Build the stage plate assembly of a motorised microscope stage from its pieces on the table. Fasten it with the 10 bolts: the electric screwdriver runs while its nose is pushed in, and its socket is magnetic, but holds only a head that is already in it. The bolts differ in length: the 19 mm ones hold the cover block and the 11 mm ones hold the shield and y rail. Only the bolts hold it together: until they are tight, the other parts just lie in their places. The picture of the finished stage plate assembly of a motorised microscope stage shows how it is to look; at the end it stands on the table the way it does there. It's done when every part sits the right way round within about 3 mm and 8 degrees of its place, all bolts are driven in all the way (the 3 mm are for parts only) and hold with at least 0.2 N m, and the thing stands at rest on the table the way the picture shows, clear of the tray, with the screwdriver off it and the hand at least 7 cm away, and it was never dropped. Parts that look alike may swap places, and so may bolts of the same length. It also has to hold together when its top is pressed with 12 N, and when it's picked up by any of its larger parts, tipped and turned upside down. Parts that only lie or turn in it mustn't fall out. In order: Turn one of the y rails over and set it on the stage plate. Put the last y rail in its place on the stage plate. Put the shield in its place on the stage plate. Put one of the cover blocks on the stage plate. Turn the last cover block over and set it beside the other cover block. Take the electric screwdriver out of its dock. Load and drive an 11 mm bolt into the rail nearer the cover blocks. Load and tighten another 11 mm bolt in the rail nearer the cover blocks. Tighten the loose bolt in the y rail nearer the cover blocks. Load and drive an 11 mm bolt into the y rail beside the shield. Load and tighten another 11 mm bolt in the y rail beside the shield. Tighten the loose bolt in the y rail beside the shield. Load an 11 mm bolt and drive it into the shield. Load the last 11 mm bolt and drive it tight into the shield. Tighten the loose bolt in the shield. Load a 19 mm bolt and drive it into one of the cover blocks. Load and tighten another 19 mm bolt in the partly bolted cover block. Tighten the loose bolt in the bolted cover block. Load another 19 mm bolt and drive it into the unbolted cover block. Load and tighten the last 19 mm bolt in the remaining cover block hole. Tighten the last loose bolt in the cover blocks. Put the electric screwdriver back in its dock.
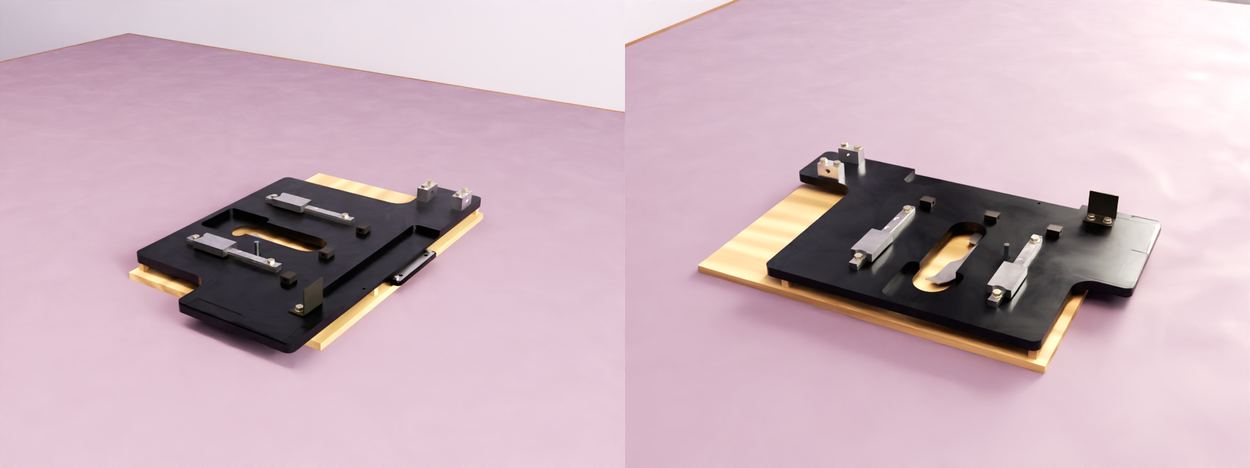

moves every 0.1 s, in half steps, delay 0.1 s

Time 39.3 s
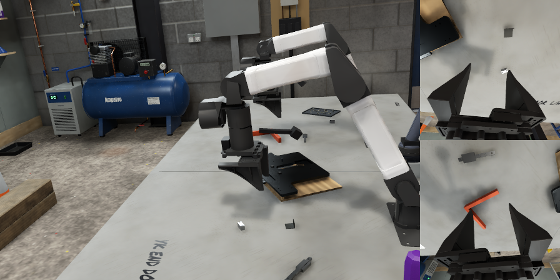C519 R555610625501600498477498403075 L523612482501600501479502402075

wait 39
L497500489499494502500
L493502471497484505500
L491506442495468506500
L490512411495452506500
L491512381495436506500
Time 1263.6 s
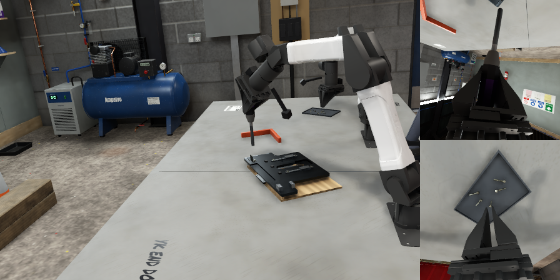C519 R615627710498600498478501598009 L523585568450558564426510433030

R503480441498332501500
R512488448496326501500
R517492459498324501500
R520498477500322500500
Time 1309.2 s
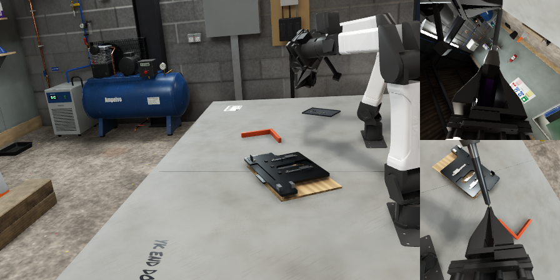C519 R567580607447565445417477551002 L566551588448511585437562453030

R502488493495498506500 L501454498518500503500
L503454497
R502486493495498506500
hold
hold
hold
hold
hold
hold
hold
hold
hold
hold
hold
hold
hold
hold
hold
hold
hold
hold
hold
hold
hold
hold
hold
hold
hold
hold
hold
hold
hold
hold
L504454499
R503496497499498502500 L503444495520502504500
R503506503502500499500 L500432494525500505500
R505514509505502496500 L500428494
R504522513509502495500
hold
R504522513508502493500
hold
hold
hold
hold
hold
hold
R503522511
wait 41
R503522511508502493514
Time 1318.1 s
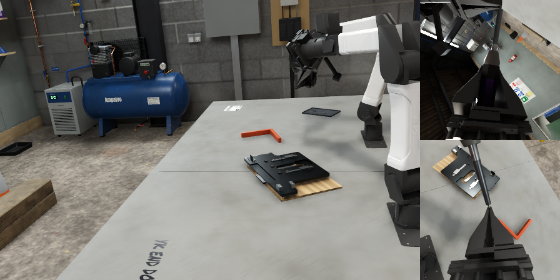C519 R567580608447565446418476552002 L565550587447511584438563453030

R503516510505502496509
R502510506501502498500
R501502502498500501500 L503426495
hold
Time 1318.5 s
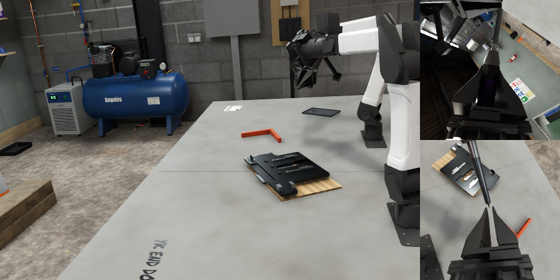C519 R567581609447566447418477552011 L565550587447511584438563453030

R504488505497500503500
R510468514495498506500
R513462529499496502500 L501410483525500507500
R507464544502494499500 L499386463526502509500
R477492542507488496500 L478404461515502514500
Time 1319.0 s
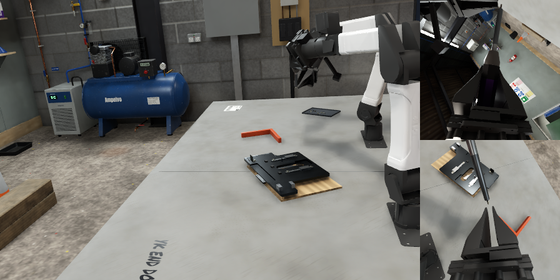C519 R567579611447566448418476553011 L565550587447511584438563453030

R439534527510484493500 L447448468493502519500
R411570510514482490500 L411486475474502525500
R391592497518482490500 L388518482461502529500
R377598493522486496500 L377548487450504530500
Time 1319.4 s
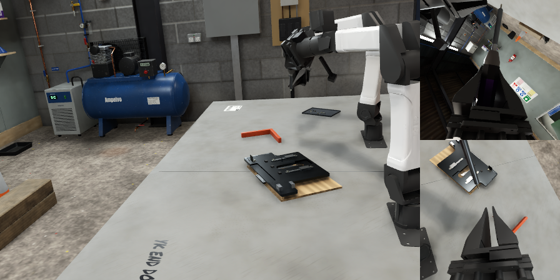C519 R561582614454569444414479546011 L558550583446515583435556448030

R370598493525490501500 L379580486441508526500
R367602488526492503500 L382596475436512523500
R368608479525494505500 L383592464437516519500
R371610468525496505500 L389576456444520517500
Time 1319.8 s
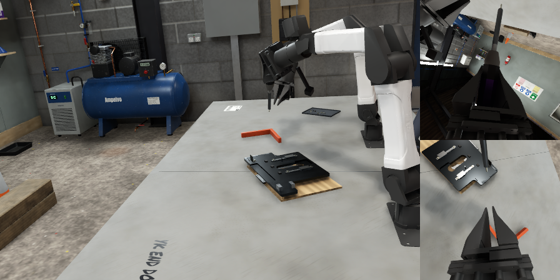C519 R547596610462574445409480536011 L539565581444533576432533435030

R375612460523496506500 L399558455453520516500
R389610452520498504500 L421556465464520513500
R410610444515500502500 L444566481474520512500
R432596441513502502500 L471548494487518512500
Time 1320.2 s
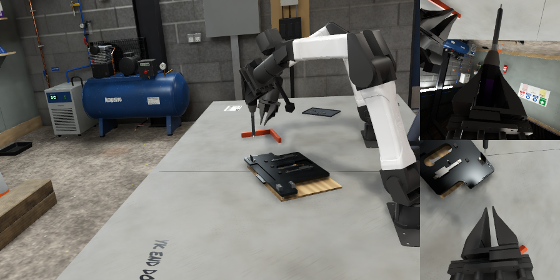C519 R534612602466578448407479530011 L524579573446550567428514432030

R449574440 L490512503500514515500
R464558444 L500490508508512514500
R475550451 L498474513515508516500
R480542462 L493454519
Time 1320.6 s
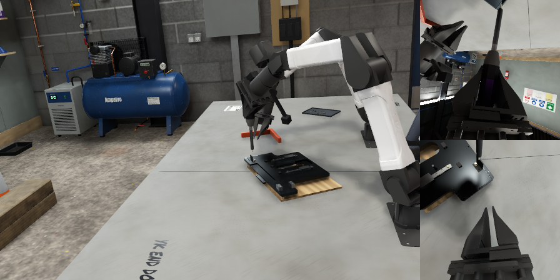C519 R527620592465579450407476527011 L523589570449557565425508434030

R484538474 L491442519522506518500
R489532484
R494530493503506495500
hold
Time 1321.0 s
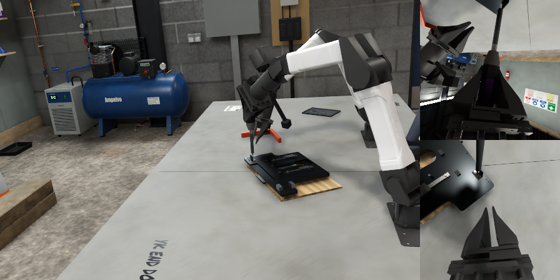C519 R525622588464579451407475528011 L523591570449556565425508435030

hold
hold
L496434514
hold
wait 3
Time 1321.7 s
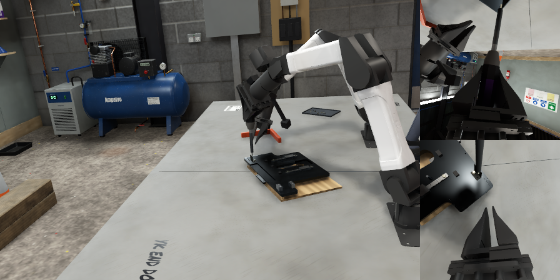C519 R525622588463579452408475529011 L523591570449556566425508435030

hold
hold
hold
hold
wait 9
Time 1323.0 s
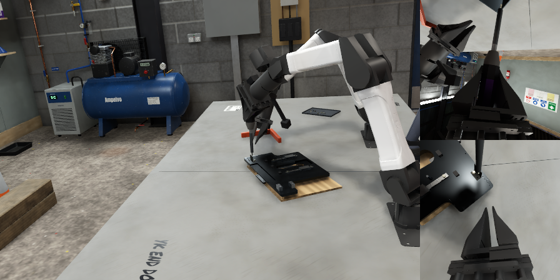C519 R525622588463579452408475529011 L523591570449556566425508435030

hold
hold
hold
hold
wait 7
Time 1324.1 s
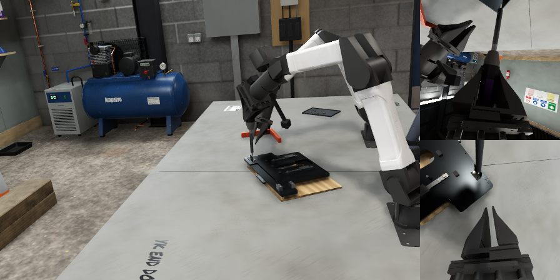C519 R525622588463579452408475529011 L523591570449556566425508435030

hold
hold
hold
hold
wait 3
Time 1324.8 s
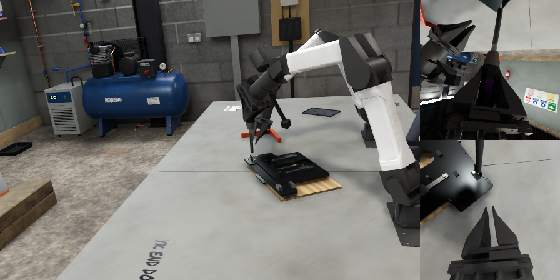C519 R525622588463579452408475529011 L523591570449556566425508435030

hold
hold
hold
hold
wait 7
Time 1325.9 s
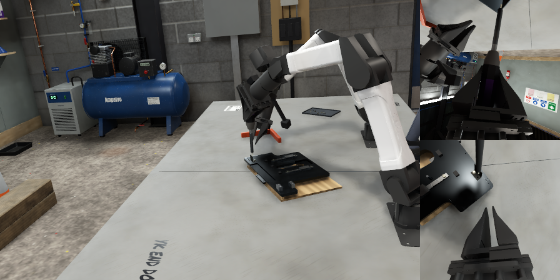C519 R525622588463579452408475529011 L523591570449556566425508435030

hold
hold
hold
hold
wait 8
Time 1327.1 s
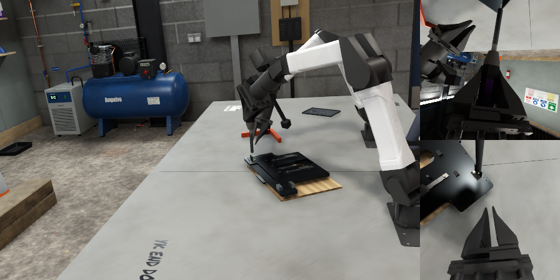C519 R525622588463579452408475529011 L523591570449556566425508435030

L493438517519502513500
L487448521516500512500
L485456525516498510500
L483458526515498508500
L481460527
L481462527
L481464527
L483464526514498506500
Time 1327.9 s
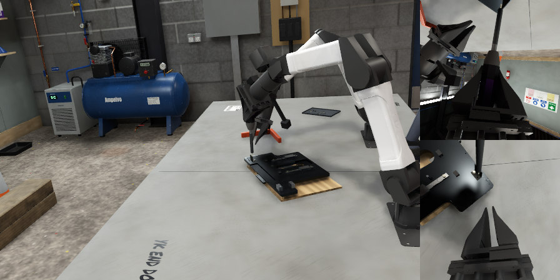C519 R525623588463579452408475529011 L523592571449556565425508435030

L483462526
L483462528
L483462528
L483462528
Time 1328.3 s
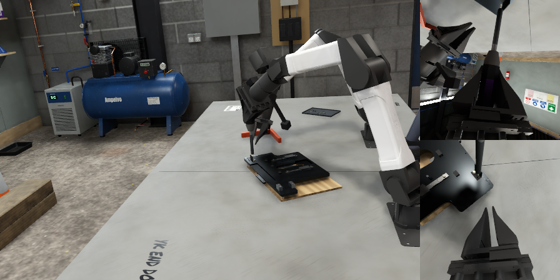C519 R525623588463579452408475529011 L523593571450557565425509434030

L483462528515498508500
L483462528
L483464526
L481462527515498508500
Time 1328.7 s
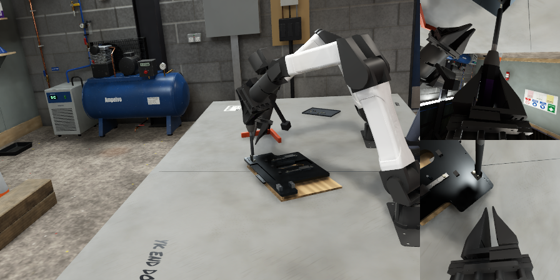C519 R525623588463579452408475529011 L523594571450557565425509434030

hold
hold
hold
hold
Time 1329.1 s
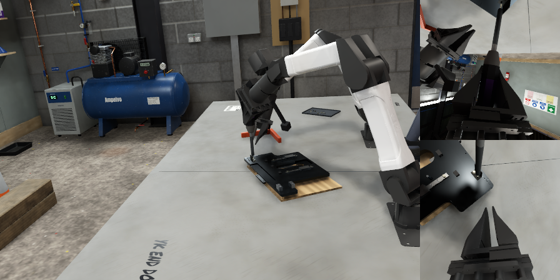C519 R525623588463579452408475529011 L523595571450558565425509434030

hold
hold
hold
hold
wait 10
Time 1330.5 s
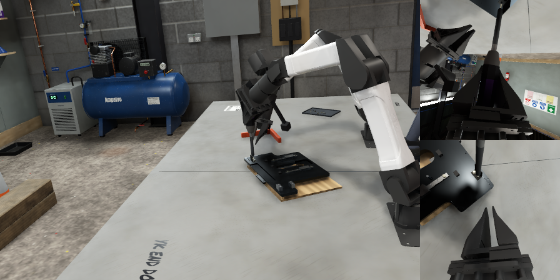C519 R525623588463579452408475529011 L523595571450558565425509434030

hold
hold
hold
hold
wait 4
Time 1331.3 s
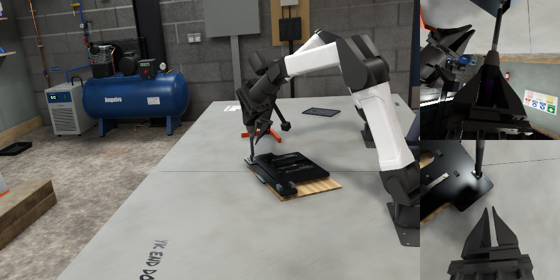C519 R525623588464579452408475529011 L523595571450558565425509434030

hold
hold
hold
hold
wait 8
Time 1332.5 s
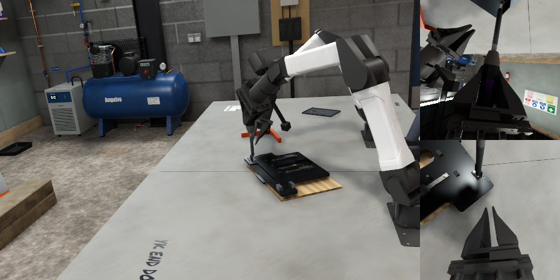C519 R525623588464580452408475529011 L523595571450558565425509434030

hold
hold
hold
hold
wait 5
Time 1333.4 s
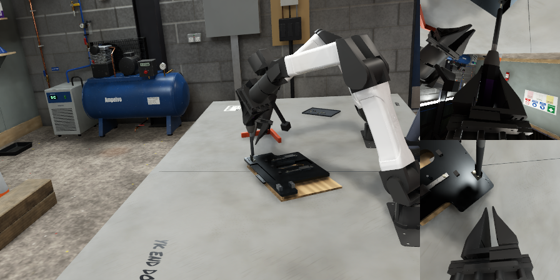C519 R525623588464580452408475529011 L523594571450558565425509434030

hold
hold
hold
hold
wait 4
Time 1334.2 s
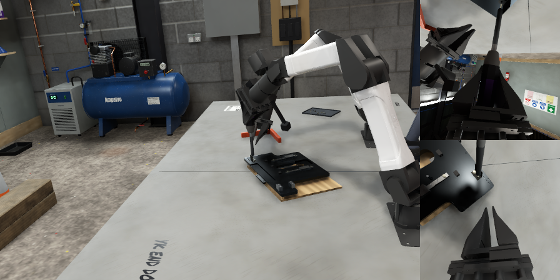C519 R525623588464580452408476529011 L523594571450558565425509434030

hold
hold
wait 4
L484462524
L485472521512500507500
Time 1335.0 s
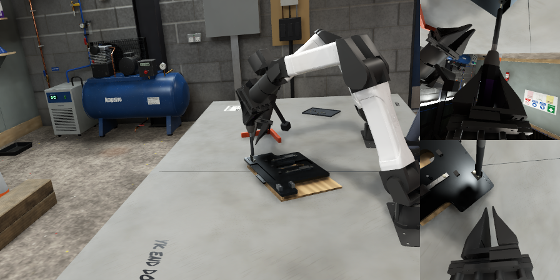C519 R525623588464580452408476529011 L523594571450558565425509434030

L485482521511500507500
L485488521508500506500
L486490523
hold
hold
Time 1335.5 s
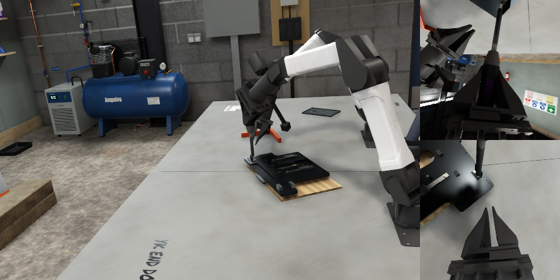C519 R525623588464580452408476529011 L523595571450558564425509434030

hold
hold
hold
hold
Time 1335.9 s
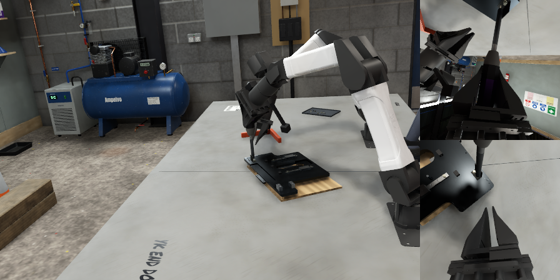C519 R525623588464580452408476529011 L522597571451559564425509434030

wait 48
L487468519
L489454518515498508500
L491444517517498509500
L491442519
hold
hold
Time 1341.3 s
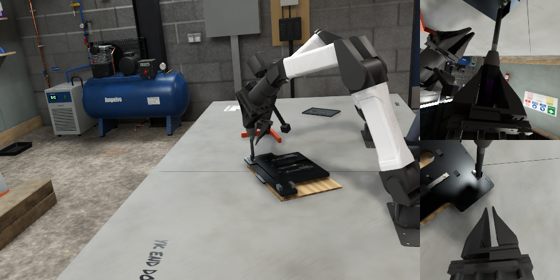C519 R525623588464580452407476529011 L523597571451559564425509434030

hold
hold
hold
hold
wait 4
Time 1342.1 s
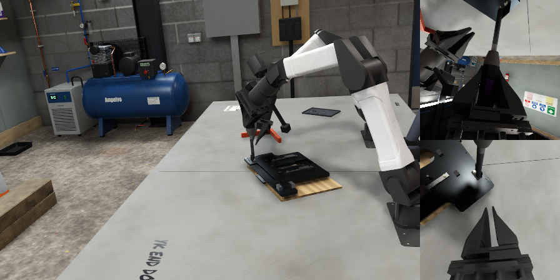C519 R525623588464580452407476529011 L523597572451559564426509434030

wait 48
L489448518
L487464521513500509500
L484478522511500507500
L484484524
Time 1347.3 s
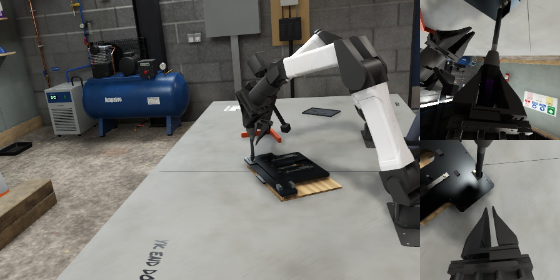C519 R525623587464580452407476529011 L523597572451559564426509434030

L484486524508500506500
hold
hold
hold
hold
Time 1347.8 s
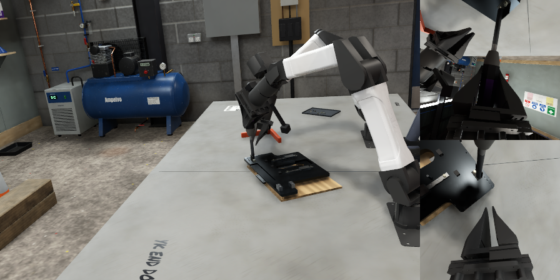C519 R525623587464580452407476529011 L522597572451559564426509434030

hold
hold
hold
hold
hold
